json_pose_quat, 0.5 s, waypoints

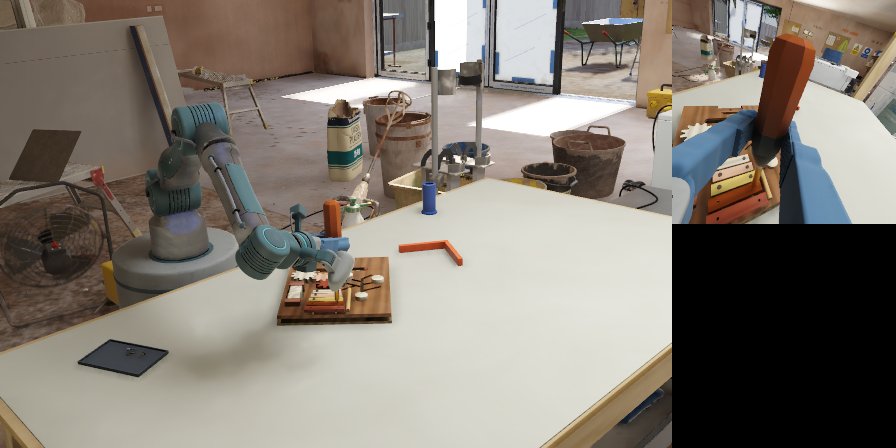R 638 43 168, -21 94 -27, 98 22 1, 33. Base. Camera 1688 -878 713, -71 62 -34, 67 74 -5
{"arm": {"position": [0.638, 0.043, 0.168], "rotation": [0.468, -0.497, -0.625, -0.379], "gripper": 0.033}, "base": [0.000, 0.000, 0.000]}

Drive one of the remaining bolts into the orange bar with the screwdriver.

{"arm": {"position": [0.640, 0.043, 0.168], "rotation": [0.470, -0.498, -0.624, -0.376], "gripper": 0.020}}
